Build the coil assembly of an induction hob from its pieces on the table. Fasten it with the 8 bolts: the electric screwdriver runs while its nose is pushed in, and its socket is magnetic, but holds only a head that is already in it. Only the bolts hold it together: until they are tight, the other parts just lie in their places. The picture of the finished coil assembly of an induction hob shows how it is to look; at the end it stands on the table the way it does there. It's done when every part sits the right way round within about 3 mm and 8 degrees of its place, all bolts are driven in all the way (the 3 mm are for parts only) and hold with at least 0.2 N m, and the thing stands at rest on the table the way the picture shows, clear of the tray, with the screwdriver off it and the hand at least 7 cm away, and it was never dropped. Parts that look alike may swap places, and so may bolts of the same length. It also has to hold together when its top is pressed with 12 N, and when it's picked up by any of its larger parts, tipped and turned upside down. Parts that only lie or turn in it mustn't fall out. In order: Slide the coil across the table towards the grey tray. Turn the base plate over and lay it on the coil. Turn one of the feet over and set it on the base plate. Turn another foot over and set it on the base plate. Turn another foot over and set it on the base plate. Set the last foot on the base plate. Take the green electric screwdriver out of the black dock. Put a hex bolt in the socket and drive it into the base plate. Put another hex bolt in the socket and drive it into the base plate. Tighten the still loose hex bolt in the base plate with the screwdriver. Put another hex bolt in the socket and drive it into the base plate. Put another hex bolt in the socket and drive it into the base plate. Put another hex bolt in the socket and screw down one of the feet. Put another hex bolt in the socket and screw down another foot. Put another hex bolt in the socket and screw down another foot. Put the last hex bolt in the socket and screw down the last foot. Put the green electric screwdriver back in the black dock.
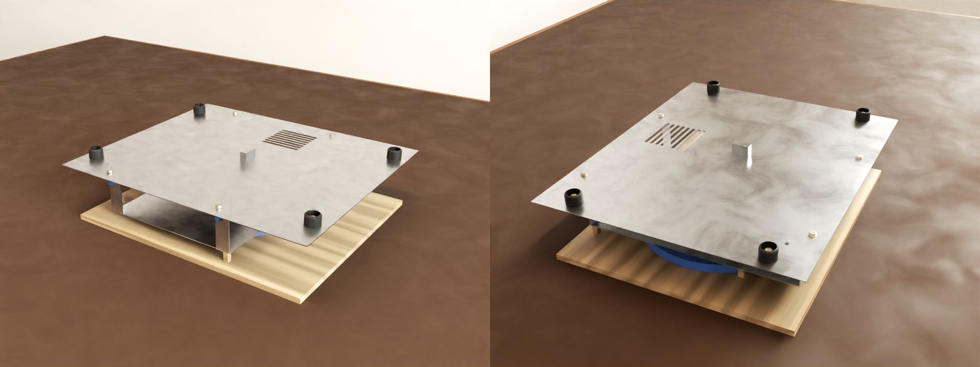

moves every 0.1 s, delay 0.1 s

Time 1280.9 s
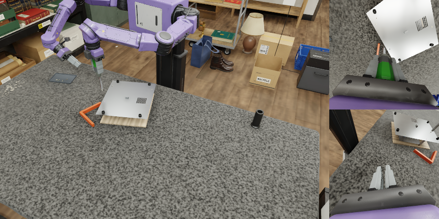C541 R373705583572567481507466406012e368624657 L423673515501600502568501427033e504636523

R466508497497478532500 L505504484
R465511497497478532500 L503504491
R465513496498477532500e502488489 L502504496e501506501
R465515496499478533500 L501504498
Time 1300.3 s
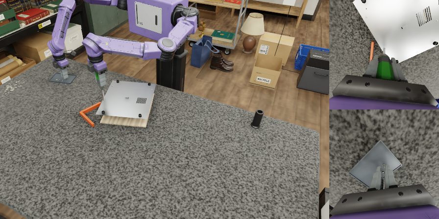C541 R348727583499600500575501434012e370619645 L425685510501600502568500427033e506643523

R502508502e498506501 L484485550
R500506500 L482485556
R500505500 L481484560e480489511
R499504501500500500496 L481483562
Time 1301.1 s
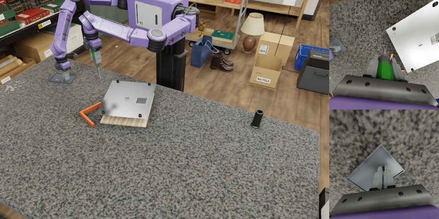C541 R349731585499600500575501434006e369622646 L414674545502600501568500427033e493636530

R500499500500500500497e500499500 L486487550
L488488544e481491520
L490489534
L492494525
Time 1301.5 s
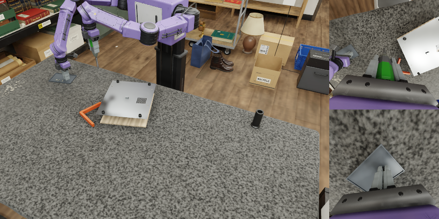C541 R349731585499600500575501434006e369621645 L408670564502600501568500427033e485630538

R501497500 L494495516
R502494500 L496496511
R503492505 L498497507
R504493509 L499497506
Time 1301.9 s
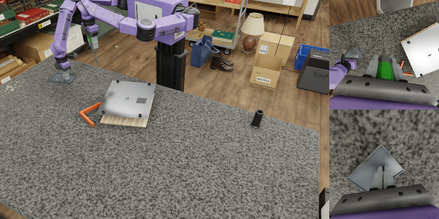C541 R349730585499600500575501434006e369621646 L405667573502600501568500427033e481629543

R504498511 L499497505
R504503509 L498497505
R503506505 L498497505
R501505502 L498498504
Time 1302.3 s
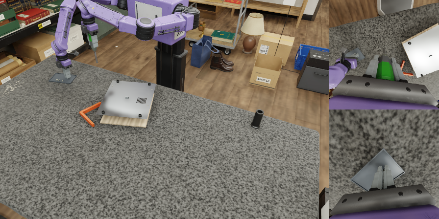C541 R351729588499600500575501434006e369619648 L405667575502600501568500427033e480628544

R501504500
R501503500500500500506 L500498501
R501502500
hold
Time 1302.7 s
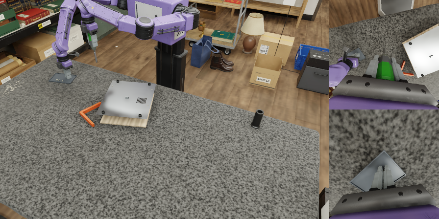C541 R351731588499600500575501434006e369620648 L404666576502600502568500427033e480627545

hold
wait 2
R500500499
R497499497499500501500
R495499494498500501500
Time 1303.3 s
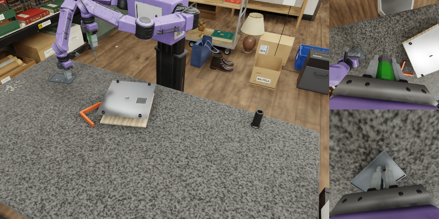C541 R351731588499600500575501434012e369620648 L404666576502600501568500427033e480627545

R493499493498500502500
R494499493
R495499494499500501500
R497499495499500501500
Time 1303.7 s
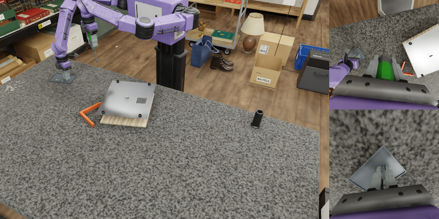C541 R349731586497600498575501434012e369621647 L404666576502600501568500427033e480627545

R498501498
R500501500499500500495
R500501501
R500500500500500500497
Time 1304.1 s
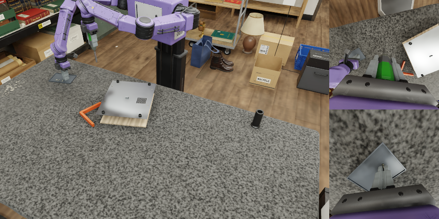C541 R348731585497600497575500434004e369621646 L404666576502600502568500427033e480627545

hold
hold
hold
R501499500
R501495500
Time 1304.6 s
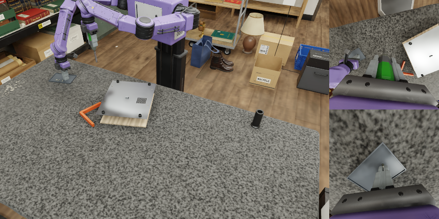C541 R348731585497600498575501434002e369621646 L404666576502600502568500427033e480627545

R500488500
R500478500 L501499500
R502468501500501498500
R508458501501505493500e500484518
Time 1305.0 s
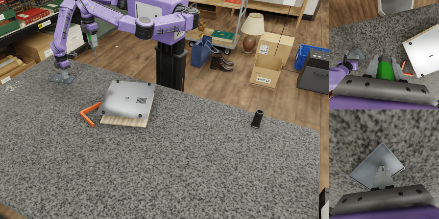C541 R348728585497600497575501434002e369619647 L404666576502600502568500427033e480627545

R516455501502509486500 Le500503500
R525463501503515478500
R531476501503518472500
R534485501504521468500
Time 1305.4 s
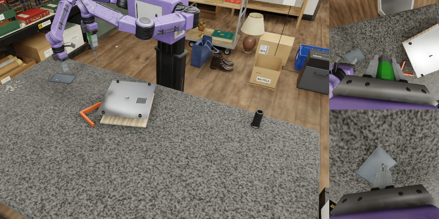C541 R351715585506600498570494429002e369613653 L404666576501600501568500427033e480628545

R535488501504522466500e497517504
R535490501504522466500
R535491500503523467500
R534492499504523467500
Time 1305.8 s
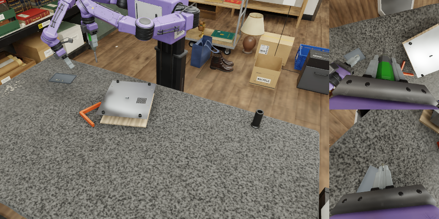C541 R364709585546589495541474412002e368618654 L404666576502600502568500427033e480628545

R534493499504524467500
R533494499504523467500
R532494499504524468500
R531493498504524468500
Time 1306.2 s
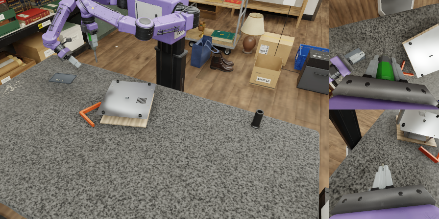C541 R376706585573566482503470405002e368624657 L404666576502600502568500427033e480628545

R530493498504524468500
R529494498504524468500
R529494497504523468500
R531494494504522470500
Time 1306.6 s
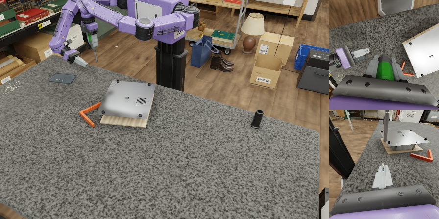C541 R385704584584540464471478407002e368630663 L404666576502600502568500427033e480628545

R533495490503519475500
R532497486502513484500
R528499484501506492500
R521500486e500506495
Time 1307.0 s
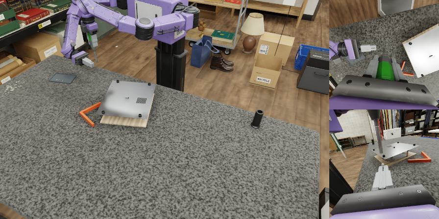C541 R397702581581512443442498418002e368635668 L404666576502600501568500427033e480628545

R515501490
R511501493
R508500495500501500500
hold
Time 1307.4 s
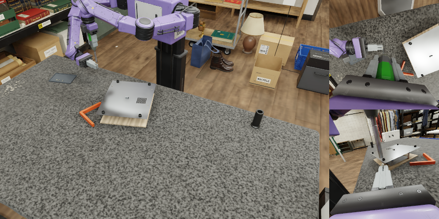C541 R403703577581510442441499419002e368636666 L404666576502600502568500427033e480628545

hold
hold
hold
hold
hold
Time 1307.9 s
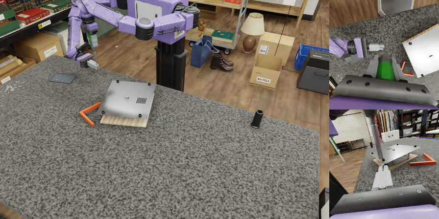C541 R404703576580510441441499419002e368636666 L404666576502600502568500427033e480628545

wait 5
R501499500500500500509
hold
hold
hold
hold
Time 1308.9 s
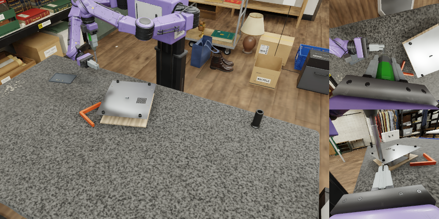C541 R404702576580510441441499419002e368636666 L404666576502600502568500427033e480628545

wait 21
L500501501
L499504501500499501500
L499506501
L499505500
L500503501500500500500
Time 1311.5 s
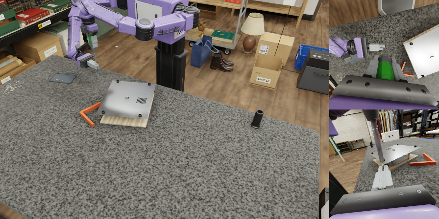C541 R404702576580510441441499419002e368636666 L404668576501600501569500427033e480629545

L500502501
L500502501
L500502500
L500502500
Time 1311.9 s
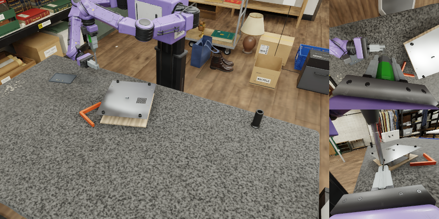C541 R404702576580510441441499419002e368636666 L404669577501600501569500427033e480630545

L500502500
L501503500
L501503500
L501503500
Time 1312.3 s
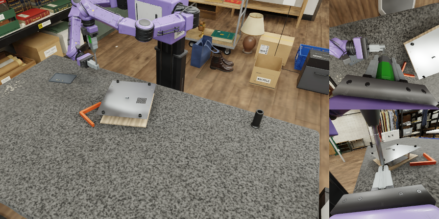C541 R404703576580511441441499420003e368636666 L403670577501600501569500427033e480630545

R500498500499500500509 L500503501
R500499500 L500503501
L501503501
L501503500
